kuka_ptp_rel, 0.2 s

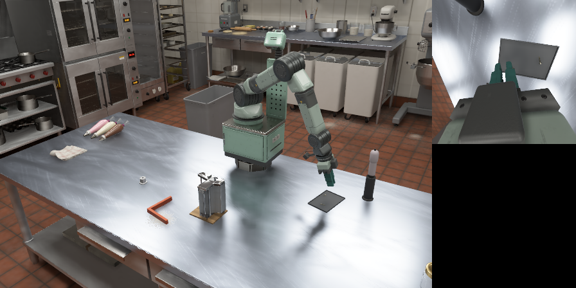R joints -62 52 16 112 -1 5 -24, 91 452 72, -13 26 -96, 99 11 -11, 11. Camera 1507 891 947, -72 -54 -43, -59 81 -4

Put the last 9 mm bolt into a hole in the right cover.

PTP_REL {A1 -0.09, A2 0.56, A3 0.23, A4 -1.08, A5 -3.87, A6 1.90, A7 -3.93}
